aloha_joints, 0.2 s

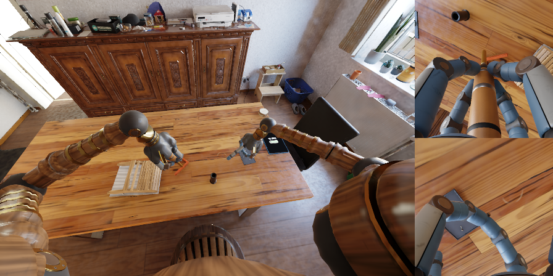R joints 73 64 -108 102 73 -69 11, 595 -324 156, 4 28 -96, 93 34 14, 0, tips 0 -7 162, 128 0 170, 0 6 162, -128 0 170. L joints 56 63 -89 139 70 -96 56, 476 98 389, 8 -25 -96, -91 38 -18, 23, tips 0 21 178, 21 0 178, -1 -22 178, -23 0 178. Torso joints 514. Base. Camera 112 -12 991, 61 -9 -79, -14 -99 0
[0.969, 1.097, -1.549, 2.425, 1.219, -1.671, 0.974, 0.12, 0.000, 0.021, 0.178, 0.021, 0.000, 0.178, -0.001, -0.022, 0.178, -0.023, 0.000, 0.178, 1.277, 1.116, -1.884, 1.784, 1.270, -1.196, 0.197, 0.00, 0.000, -0.007, 0.162, 0.128, 0.000, 0.170, 0.000, 0.006, 0.162, -0.128, 0.000, 0.170, 0.514, 0.000, 0.000, 0.000]

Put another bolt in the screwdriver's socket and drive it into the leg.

[0.967, 1.099, -1.546, 2.426, 1.222, -1.673, 0.975, 0.04, -0.001, 0.000, 0.166, -0.008, -0.001, 0.160, 0.000, 0.009, 0.159, 0.008, 0.002, 0.159, 1.382, 1.025, -1.839, 1.807, 1.456, -1.142, 0.128, 0.00, 0.000, -0.006, 0.162, 0.130, 0.000, 0.169, 0.000, 0.004, 0.161, -0.130, 0.000, 0.169, 0.513, 0.000, 0.000, 0.000]
